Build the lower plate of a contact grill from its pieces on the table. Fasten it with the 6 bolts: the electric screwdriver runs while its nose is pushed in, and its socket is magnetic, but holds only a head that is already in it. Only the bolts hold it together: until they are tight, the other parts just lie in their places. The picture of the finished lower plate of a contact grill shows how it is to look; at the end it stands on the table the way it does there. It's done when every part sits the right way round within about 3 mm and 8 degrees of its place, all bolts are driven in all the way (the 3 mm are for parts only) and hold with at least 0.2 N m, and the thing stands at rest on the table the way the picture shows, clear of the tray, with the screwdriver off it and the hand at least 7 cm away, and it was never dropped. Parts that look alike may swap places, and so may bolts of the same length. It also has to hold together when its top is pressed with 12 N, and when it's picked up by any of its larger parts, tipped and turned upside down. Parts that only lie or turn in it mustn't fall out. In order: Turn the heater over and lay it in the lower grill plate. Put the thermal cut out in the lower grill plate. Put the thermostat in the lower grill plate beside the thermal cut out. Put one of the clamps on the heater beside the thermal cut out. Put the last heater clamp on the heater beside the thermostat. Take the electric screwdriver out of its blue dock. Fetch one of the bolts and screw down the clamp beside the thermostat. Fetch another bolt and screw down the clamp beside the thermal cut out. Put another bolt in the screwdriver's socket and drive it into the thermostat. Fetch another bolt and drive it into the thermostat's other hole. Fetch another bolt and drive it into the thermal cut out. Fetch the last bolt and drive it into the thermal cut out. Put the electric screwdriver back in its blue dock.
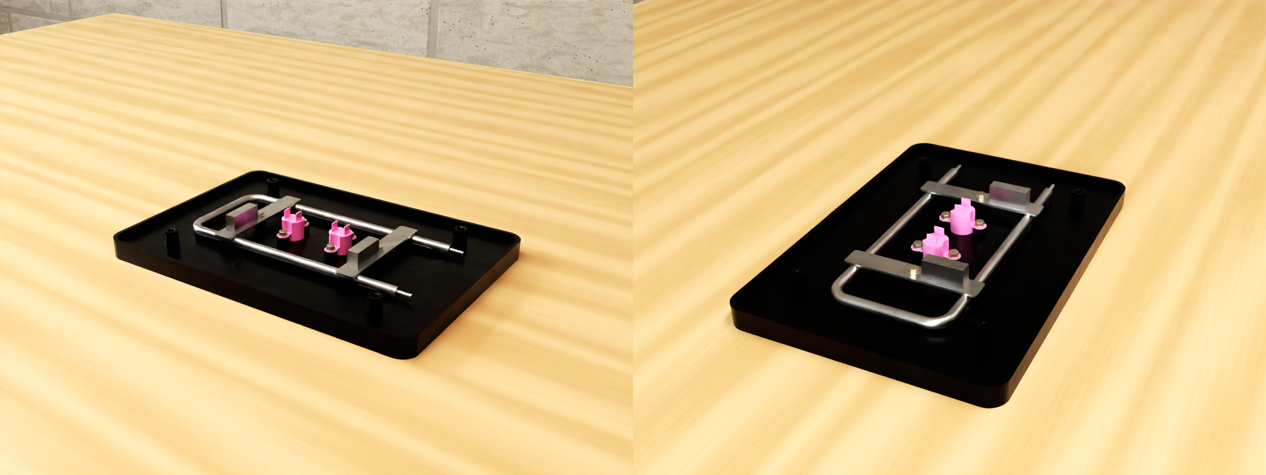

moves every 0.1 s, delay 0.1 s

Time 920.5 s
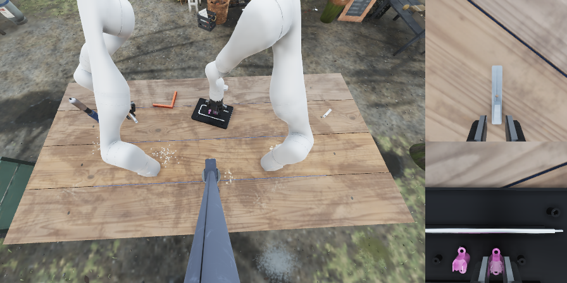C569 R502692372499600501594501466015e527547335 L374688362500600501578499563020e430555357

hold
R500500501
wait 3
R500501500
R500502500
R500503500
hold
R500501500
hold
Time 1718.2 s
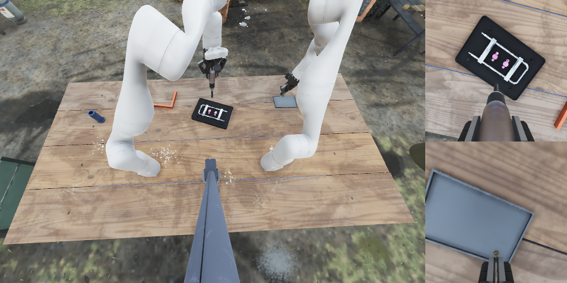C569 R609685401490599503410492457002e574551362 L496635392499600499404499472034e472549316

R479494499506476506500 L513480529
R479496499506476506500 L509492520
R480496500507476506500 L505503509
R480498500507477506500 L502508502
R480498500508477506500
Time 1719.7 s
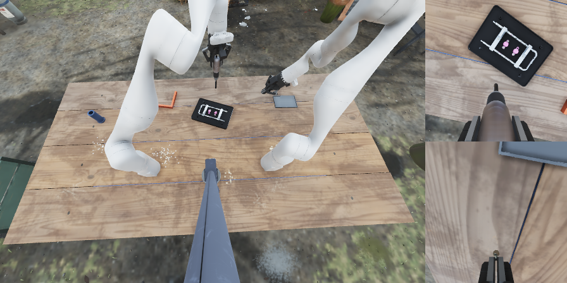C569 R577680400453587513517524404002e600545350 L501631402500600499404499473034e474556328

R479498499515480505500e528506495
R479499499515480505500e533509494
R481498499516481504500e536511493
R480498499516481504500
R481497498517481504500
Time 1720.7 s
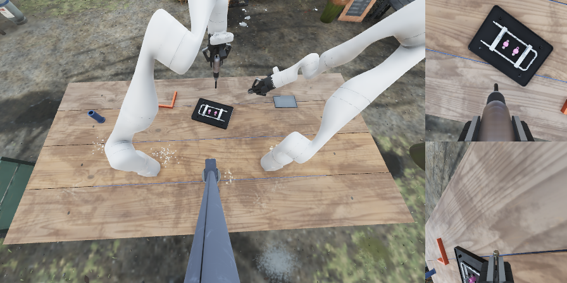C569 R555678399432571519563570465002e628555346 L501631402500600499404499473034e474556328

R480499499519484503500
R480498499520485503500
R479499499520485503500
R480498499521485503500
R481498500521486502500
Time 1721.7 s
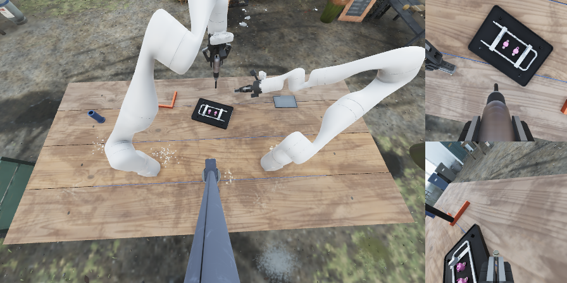C569 R534677400416549523552565555002e656591349 L501631402500600499404499473034e474556328

R480499499523490502500
R479499498523490502500
R479499498523490501500
R478499498524491501500
R478499499523492502500
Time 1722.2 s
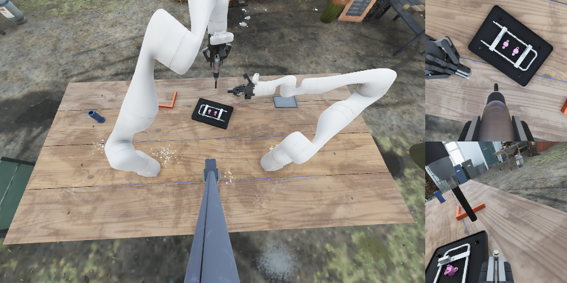C569 R523676399410536524537535586002e661614352 L501631402500600499404499473034e474556328

R478500501522493502500
R476500502519494501500
R475500502514496500500
R478501502509498500500
R483502501
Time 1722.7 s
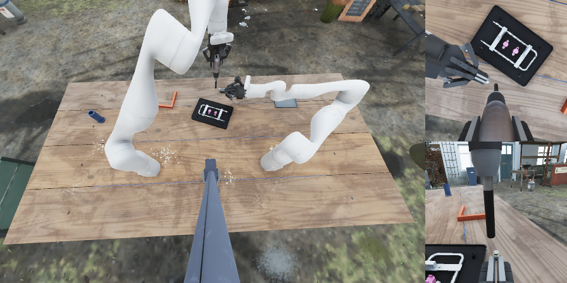C569 R510676400407527525527504596002e658634358 L501631402500600499404499473034e474556328

R489502500
hold
R499499500
R500499500
hold
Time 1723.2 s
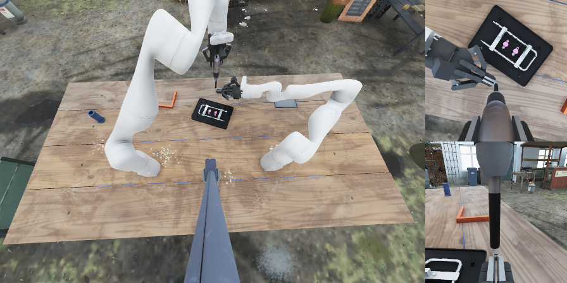C569 R506677401407526525527502596002e654637361 L501631402500600499404499473034e474557328

hold
hold
hold
hold
hold
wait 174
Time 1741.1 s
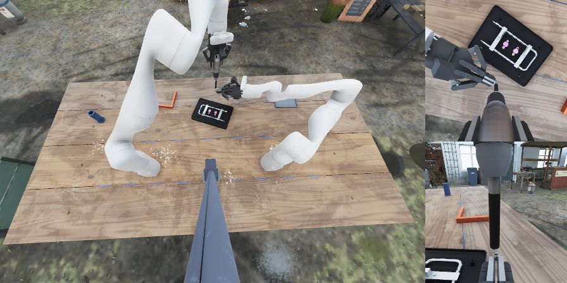C569 R506677401407526525527502596002e654637361 L501631402500600499404499473034e474557328

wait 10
L501500500
hold
L501501500
L501502501
L501502501
L500502500
L500500500
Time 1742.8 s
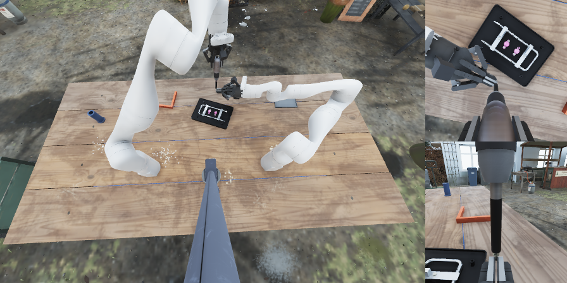C569 R506677401407526525527502596002e654637361 L501632402499600499404499473034e474557329

L500500500
L501500500
hold
L501500501
L500500501
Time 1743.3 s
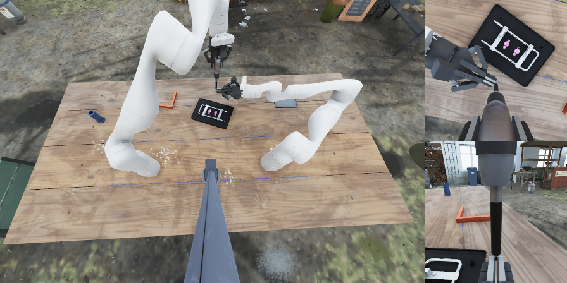C569 R506677401407526525527502596002e654637361 L502632402499600499404499473034e475557329

L498500501
L497500500
L498500499
L500500498
L502500498501500501500
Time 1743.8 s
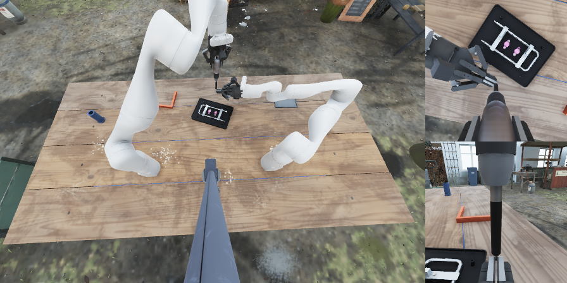C569 R506677400407526525527502596002e654637362 L501632402500600499404500473034e474557329

L502500499501499501500
L501500500500492500500
L500500501500486500500
L500500500500483500500
L500499500501483500500
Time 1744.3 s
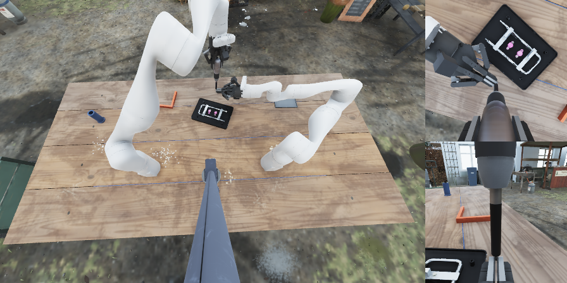C569 R506677400407527526527502596002e654637361 L501633402499600499409499460034e475557328

L500499500500491500500
L500500500500503500500
L500500500500511500500
L500500500500513500500
hold
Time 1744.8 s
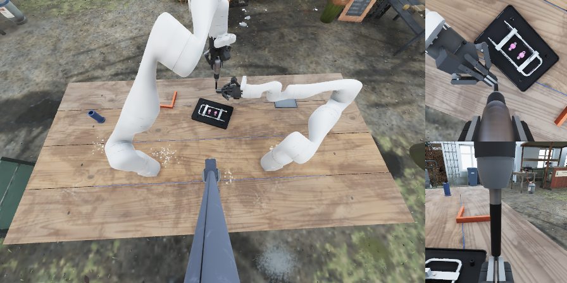C569 R506677401407526525527502596002e654637361 L501633402499600500409499458034e476557327

L500500500500499500500
hold
hold
hold
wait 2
Le504502498
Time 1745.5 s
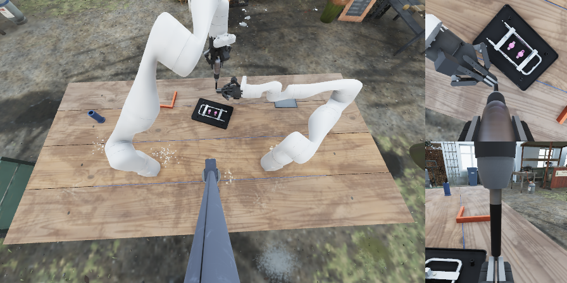C569 R506677401407526525527502596002e654637361 L501633402499600500409499460034e476557327

hold
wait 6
L500500500
hold
hold
hold
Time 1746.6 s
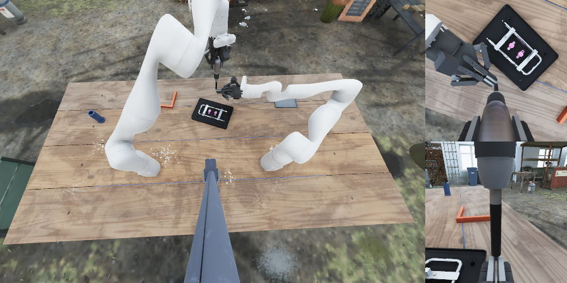C569 R506677401407526525527502596002e654637361 L501633402499600500409499460034e477558327

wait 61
R500500500501500501514
R500500500500500500503
R500500500500500500500
R504499499 L499496499
R512498496 L498491497
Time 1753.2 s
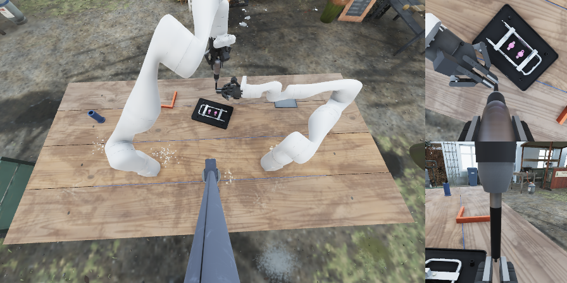C569 R506677400407526525527502596008e654637361 L501633402499600499409499460034e477558327

R523495497499500497500 L496493489
R534493499498500493500 L491502477
R538492503497500488500 L488512468
R536494505495499483500 L487514465
R533494505494499480500 L487514465
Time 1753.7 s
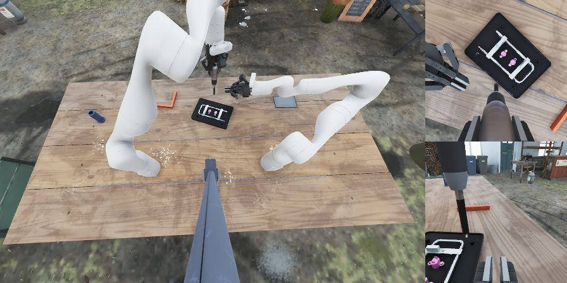C569 R521674400411538525527502596008e660619354 L497635391500600500409500460034e475552318

R532493507494500478500e462395489 L488515465
R532493506494500476540 L487514468
R535492507493499474540e438404484 L489515473
R536490507493499474540 L492516479
R536491507493500473540 L496514488
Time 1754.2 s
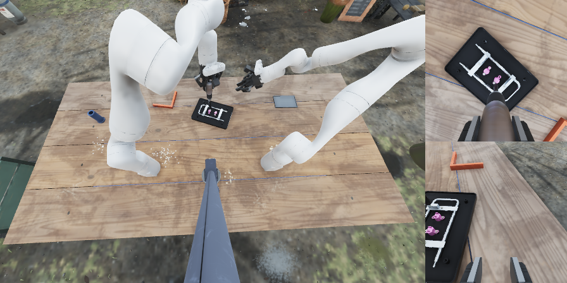C569 R539670403433573517527502596042e640567347 L491644375500600500409500460034e471544302

R535490508493500473534 L499511496500499500500
R537490508493500473500 L500506500
R538492507493500473500
R538491508494499474500
R537490509494499476500
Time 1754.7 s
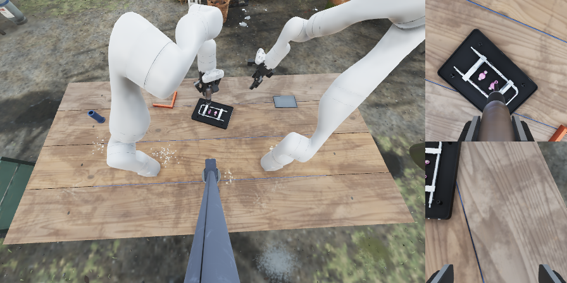C569 R558665406473596507528501596086e607542342 L490648373500600500409499459034e471544300

R534490508495500480500
R530492506496500485500
R523495506498500491500
R516497505
R508499503
